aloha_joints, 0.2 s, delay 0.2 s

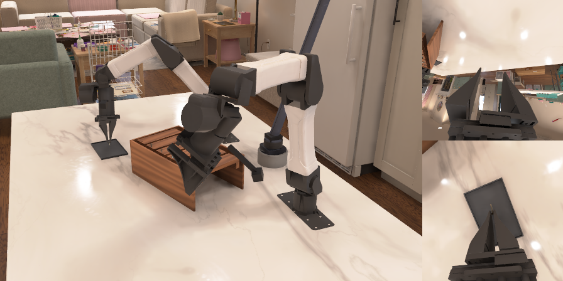R joints -15 39 79 63 63 79, 496 -300 802, 11 44 -89, 99 -9 8, 6. L joints -24 10 78 74 58 -60, 415 396 956, 45 -38 -80, 65 76 0, 45. Camera 699 1231 1443, -33 -86 -40, -93 36 0
[-0.425, 0.182, 1.366, 1.284, 1.004, -1.039, 0.61, -0.267, 0.683, 1.375, 1.096, 1.105, 1.374, 0.08]

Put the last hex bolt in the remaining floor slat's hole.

[-0.425, 0.182, 1.366, 1.284, 1.004, -1.039, 0.61, -0.143, 0.537, 1.447, 0.996, 1.077, 1.012, 0.02]
